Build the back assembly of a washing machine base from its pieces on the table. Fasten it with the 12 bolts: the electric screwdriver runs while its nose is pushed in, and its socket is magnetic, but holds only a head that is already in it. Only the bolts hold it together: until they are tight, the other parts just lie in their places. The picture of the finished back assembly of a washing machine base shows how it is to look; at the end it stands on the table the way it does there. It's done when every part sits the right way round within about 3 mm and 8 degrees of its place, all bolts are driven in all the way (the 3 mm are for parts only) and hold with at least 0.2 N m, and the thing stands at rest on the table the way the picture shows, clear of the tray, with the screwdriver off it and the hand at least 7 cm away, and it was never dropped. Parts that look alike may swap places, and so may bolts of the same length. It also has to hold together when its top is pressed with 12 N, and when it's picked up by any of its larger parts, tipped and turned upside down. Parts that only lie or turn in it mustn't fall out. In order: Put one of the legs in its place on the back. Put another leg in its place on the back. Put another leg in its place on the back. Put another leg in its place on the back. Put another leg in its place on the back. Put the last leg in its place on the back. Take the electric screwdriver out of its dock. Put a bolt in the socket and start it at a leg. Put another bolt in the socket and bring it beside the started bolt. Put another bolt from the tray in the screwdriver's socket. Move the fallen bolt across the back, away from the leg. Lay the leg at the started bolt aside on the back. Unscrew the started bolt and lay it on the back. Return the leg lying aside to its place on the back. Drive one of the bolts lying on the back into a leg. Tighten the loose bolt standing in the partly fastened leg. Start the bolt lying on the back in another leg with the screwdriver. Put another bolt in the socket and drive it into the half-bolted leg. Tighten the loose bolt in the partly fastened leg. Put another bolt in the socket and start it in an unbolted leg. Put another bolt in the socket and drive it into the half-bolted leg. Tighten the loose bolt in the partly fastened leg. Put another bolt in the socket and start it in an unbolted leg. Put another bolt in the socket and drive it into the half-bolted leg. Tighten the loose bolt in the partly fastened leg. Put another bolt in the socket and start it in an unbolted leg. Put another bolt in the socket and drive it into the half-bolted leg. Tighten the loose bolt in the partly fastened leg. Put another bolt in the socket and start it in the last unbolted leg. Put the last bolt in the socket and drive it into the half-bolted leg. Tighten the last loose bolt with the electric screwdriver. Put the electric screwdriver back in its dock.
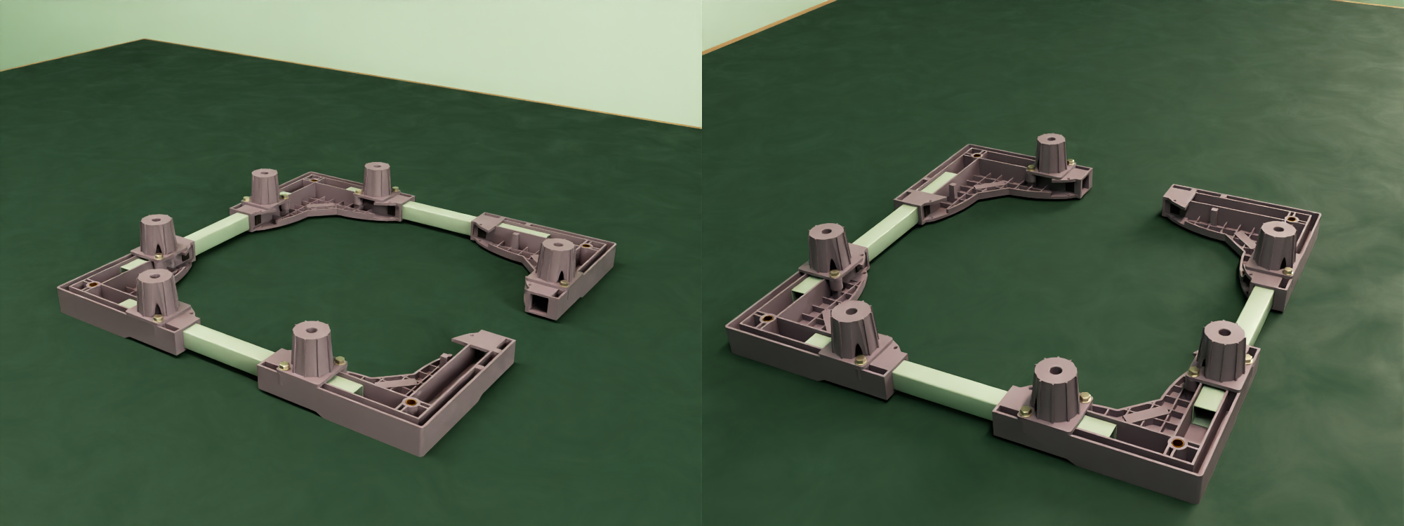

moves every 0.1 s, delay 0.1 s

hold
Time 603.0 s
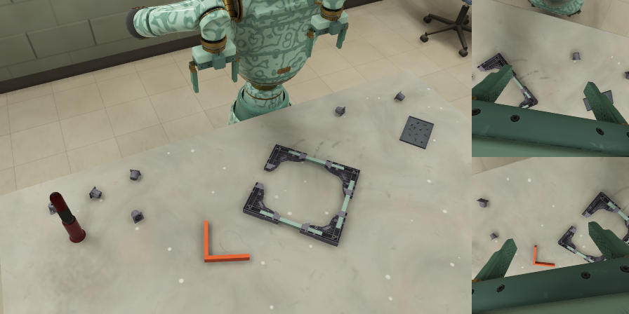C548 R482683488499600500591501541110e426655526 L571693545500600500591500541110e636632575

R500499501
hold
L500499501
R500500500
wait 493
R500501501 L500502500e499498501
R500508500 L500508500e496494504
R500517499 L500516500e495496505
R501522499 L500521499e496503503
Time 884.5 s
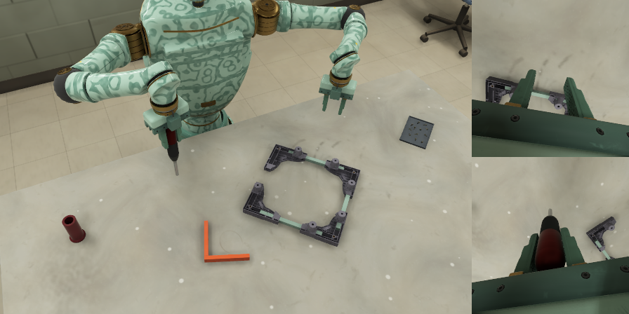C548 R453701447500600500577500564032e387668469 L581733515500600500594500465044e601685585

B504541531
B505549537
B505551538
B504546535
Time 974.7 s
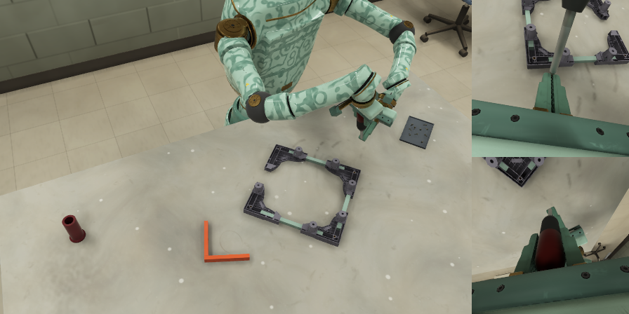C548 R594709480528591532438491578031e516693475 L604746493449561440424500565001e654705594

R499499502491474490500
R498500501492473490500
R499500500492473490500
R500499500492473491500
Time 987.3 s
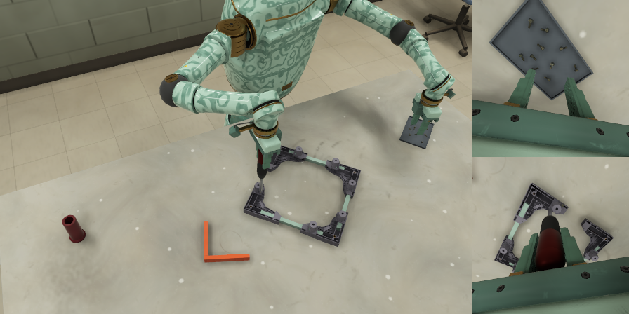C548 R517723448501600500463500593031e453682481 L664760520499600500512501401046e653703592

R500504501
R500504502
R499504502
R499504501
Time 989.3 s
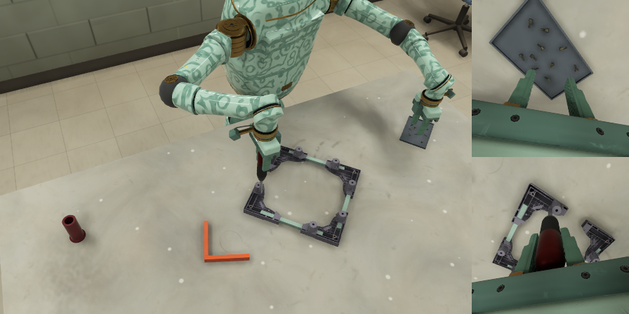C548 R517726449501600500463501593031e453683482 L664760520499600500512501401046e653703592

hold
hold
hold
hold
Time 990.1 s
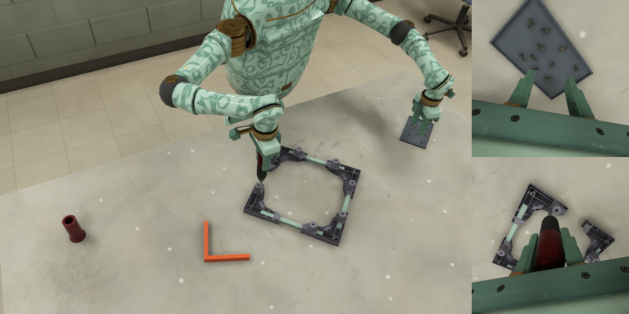C548 R517726449501600500463501593031e453683482 L664760520499600500512501401046e653703592

hold
hold
R500499500
R500499499
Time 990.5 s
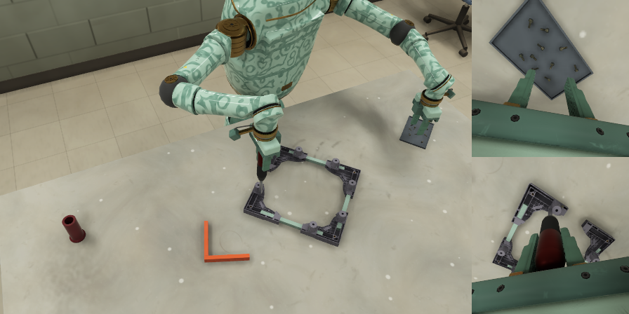C548 R517726449501600500463501593031e453683482 L664760520499600500512501401046e653703592

R500499500
R501499501
R500499502
R499499502500500500500
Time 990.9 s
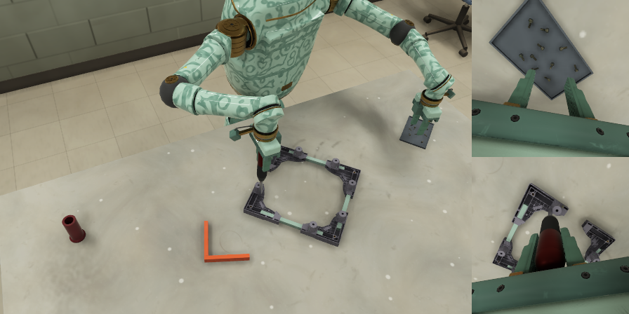C548 R517726449501600500463500593031e453683481 L664760520499600500512501401046e653703592

R499499501
R499500500
hold
R500499500
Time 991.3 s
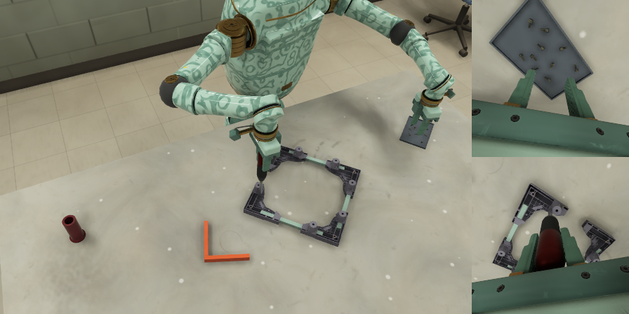C548 R517726449501600500463500593031e453683481 L664760520499600500512501401046e653703592

hold
R500499501
hold
hold
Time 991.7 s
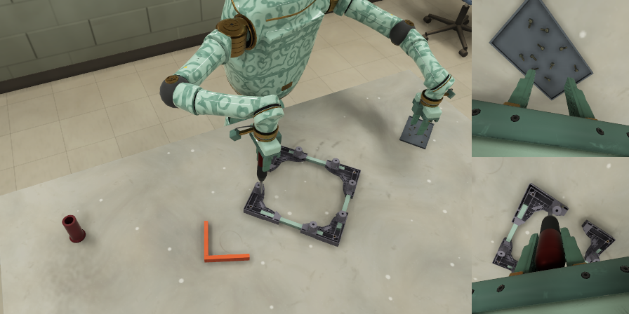C548 R517726449501600500463500593031e453683481 L664760520499600500512501401046e653703592

hold
hold
hold
hold
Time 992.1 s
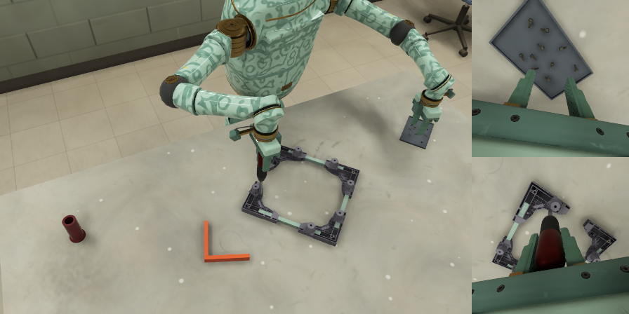C548 R517727449501600500463500593031e453683481 L664760520499600500512501401046e653703592

Re500506500
hold
hold
hold
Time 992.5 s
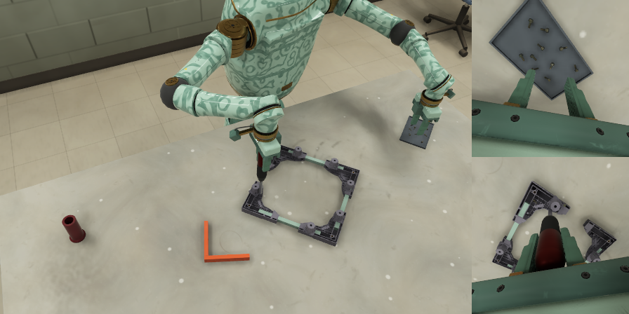C548 R517727449501600500463500593031e453685481 L664760520499600500512501401046e654703592

hold
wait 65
L500500501500501500463
R500495501 L500501501500503500500
R500492501 L500504501500505500500
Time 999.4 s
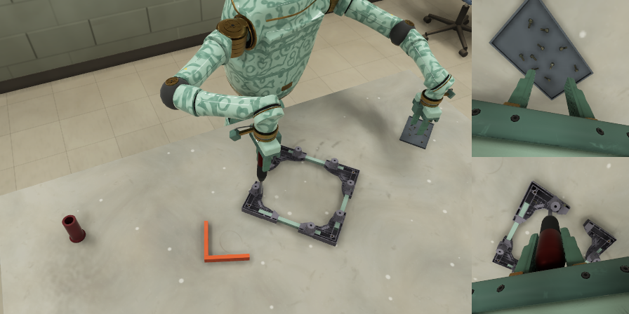C548 R517726449501600500463500593031e453685481 L664760520499600501512501401040e654703592

R500490501 L500506501500508500500
R500488501 L499508501500509500500
R500487501 L499509501500507500500
R500487501 L500509502500504500500
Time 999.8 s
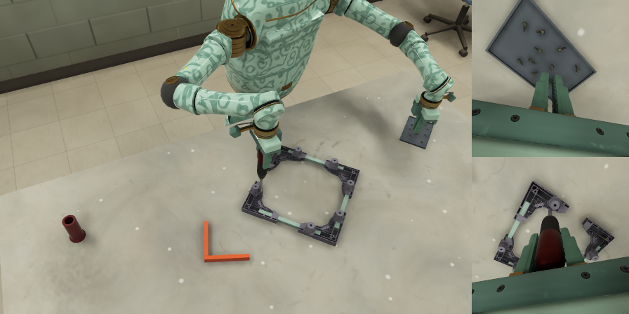C548 R517723449501600500463500593031e454684481 L664763520499600501501501400007e653705592

R500487501 L501508502
R500488501 L500506501
R500490500 L499505500
R500492500 L500504500
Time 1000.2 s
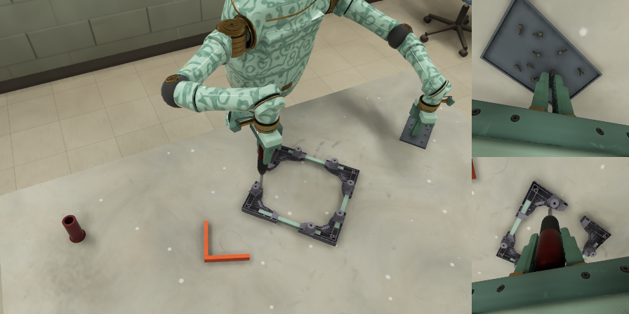C548 R517718449501600500463500593031e454682481 L664767521499600501497501400007e652707592

L500503501
L500501501
hold
hold
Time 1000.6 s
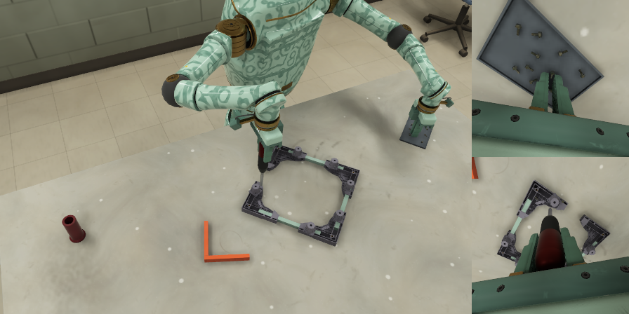C548 R517716449501600500463500593031e455682480 L664768520499600501498501400008e652708592

L500501501500500500492
hold
hold
hold
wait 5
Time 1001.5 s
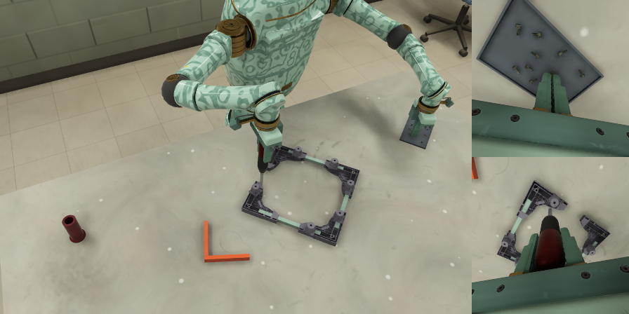C548 R517716449501600500463500593031e455682480 L664768520500600501498501400001e652708592

hold
L500500501
L500497501
L499492501
L499485500
L500480500
L500478501
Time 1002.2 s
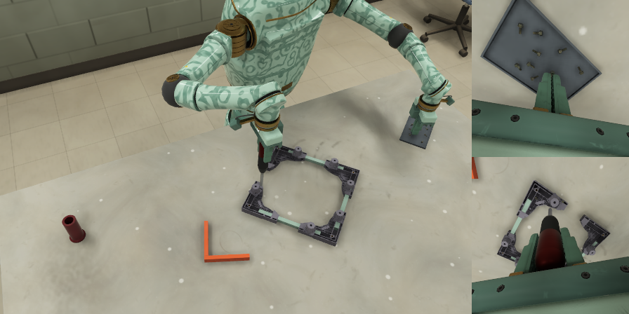C548 R517716449501600500463500593031e455682480 L664765520500600501497501400001e653706592

L499480501
L499485500
L500490500
hold
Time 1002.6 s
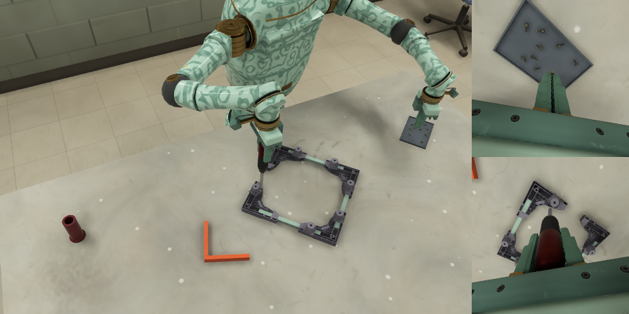C548 R517716449501600500463500593031e455682480 L664757520500600501498501400001e654702593

L500498501
L500499501
hold
hold
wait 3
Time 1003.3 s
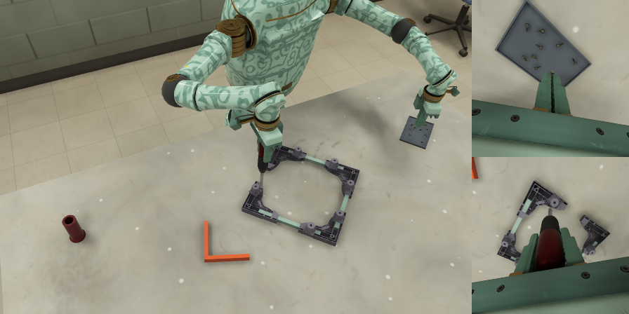C548 R517716449501600500463500593031e455682480 L664755520499600501497501400001e654702592

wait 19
R499498501
R498498501
R496498501
R494498502
R493498503
R493497502
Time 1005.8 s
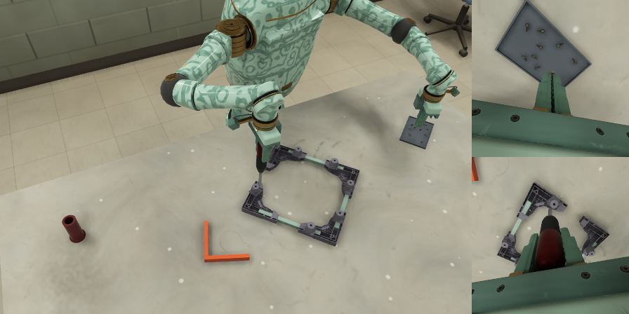C548 R516716449501600500463500593031e453682481 L664756520499600501497501400001e654702592

R494498502
hold
R499498501
hold
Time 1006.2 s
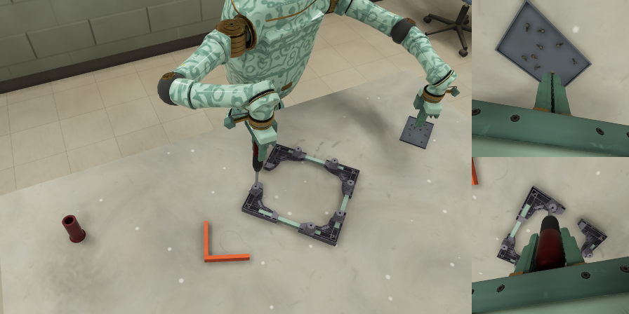C548 R513716450501600500463500593031e452681482 L664755520499600501497501400001e654702592

hold
hold
R500499501
R500501501
R499502501
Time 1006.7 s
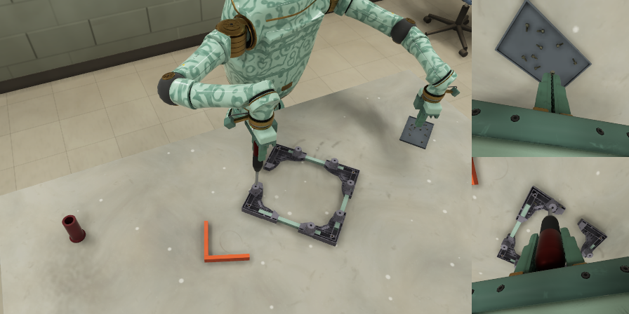C548 R513716450501600500463500593031e452681482 L664755520499600501497501400001e654702592

R499503501
R500503500
R500502500
R499502501
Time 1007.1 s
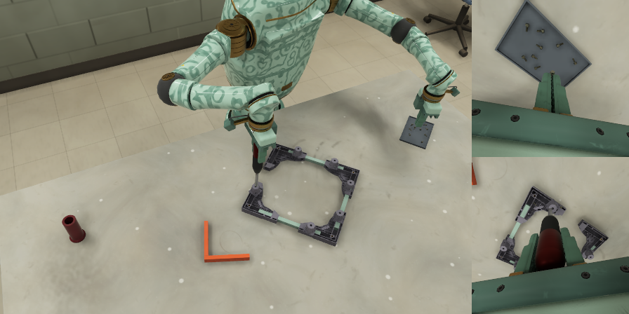C548 R513718450501600500463500593031e451682482 L664755520499600501497501400001e654702592

R499503501
R499503501
R499502501
R500501500
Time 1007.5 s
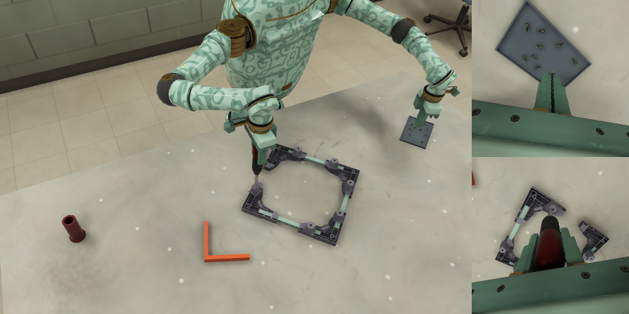C548 R513720450501600500463500593031e451683483 L664755520499600501497501400001e654702592

R500500500
hold
hold
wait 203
R500497501 L498499500499497500500
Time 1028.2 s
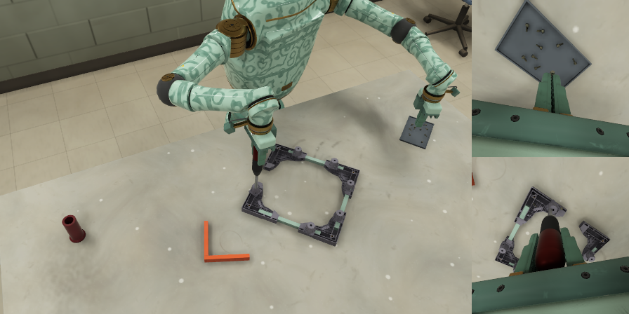C548 R513720449501600500463500593031e451683483 L664755520499600501497501400001e654702592

R500495501 L496498499498492501500
R500490501 L493498498497483503500
R500485500 L489497497496473506500
R503483501 L485496495496466508500
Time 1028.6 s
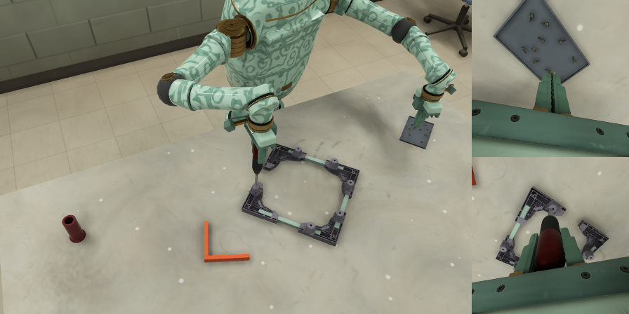C548 R513718450501600500463500593031e451682482 L662755519497600497517498401001e655702593

R508483504501501499500 L481495493496461509500
R517484507502502498500 L480494493497459510500
R526486510503502497500 L481494494498458512500
R534488512504502497500 L481494494499457514500
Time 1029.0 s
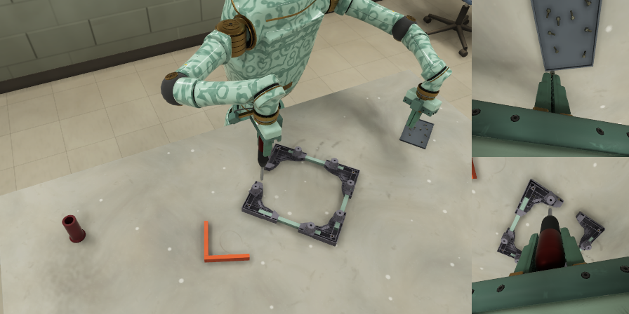C548 R519711451503600502465499594031e454680481 L654753516488598487570499428001e656701596

R539490513505503496500 L481494494500458515500
R541490514505503496500 L481494493500459516500
R541490515505503496500 L480495493501459516500
R541490515505503495500 L480495493503459518500
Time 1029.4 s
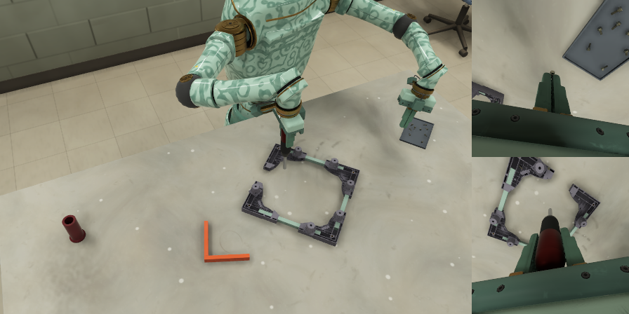C548 R536707457508599509469494595031e466678476 L646751513478594475597519484001e657701599

R540491515505503495500 L481494493504461519500
R540491515505503496500 L481493494504461520500e502497506
R541491515505503496500 L481494494505462521500
R541491515505504496500 L480493494506462523500
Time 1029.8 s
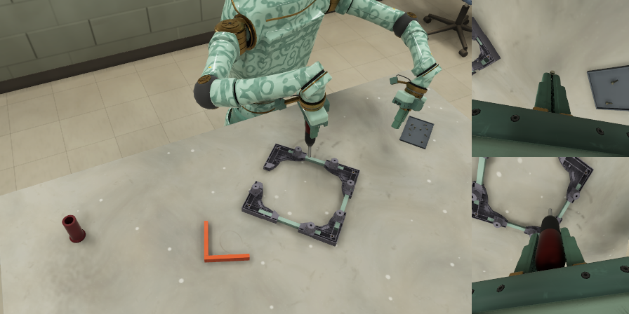C548 R554704463514598517472488595031e478676472 L638748510469588465579544542001e658701601

R541492515505504496500 L480494494508463524500
R541491515505503496500 L481493493508464524500
R540491516505503495500 L481493493509465525500
R540492516505503495500 L480493494510467526500
